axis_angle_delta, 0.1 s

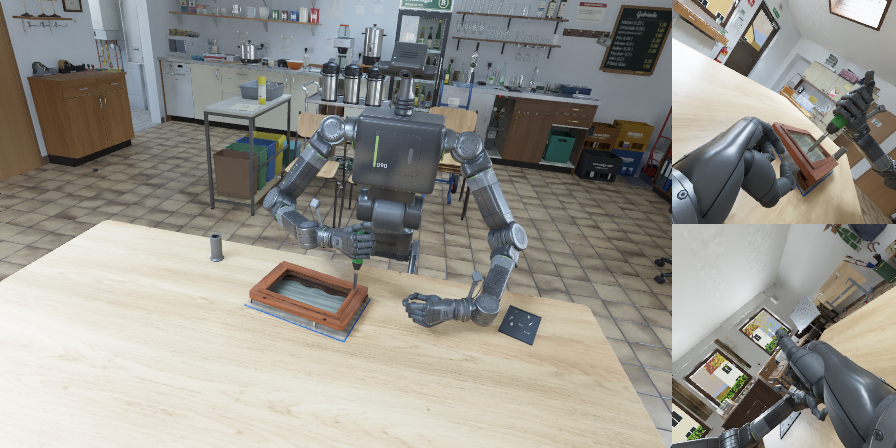R 386 7 247, -37 92 11, 92 35 16, 0, tips 65 95 80, 22 46 76, 5 41 73, -11 39 72, -28 42 73. L 424 106 79, -40 -90 -17, -90 42 -13, 4, tips 18 -33 106, 18 -62 108, 6 -44 74, -10 -40 66, -21 -39 60. Base. Camera 1392 79 779, -87 -17 -45, -23 97 7

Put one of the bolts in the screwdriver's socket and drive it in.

right position: 0.0 0.0 -0.2; rotation: -0.71 -0.70 0.00 0.3; thumb: -0.1 0.1 0.0; index: 0.0 0.1 -0.3; middle: 0.0 0.1 -0.5; ring: 0.0 0.0 -0.4; little: 0.0 0.0 -0.2
left position: 0.0 0.0 0.0; thumb: 0.0 0.0 0.0; index: 0.0 0.0 0.0; middle: 0.0 0.1 -0.1; ring: 0.0 0.0 0.0; little: 0.0 0.0 0.0
base: 0.0 0.0 0.0
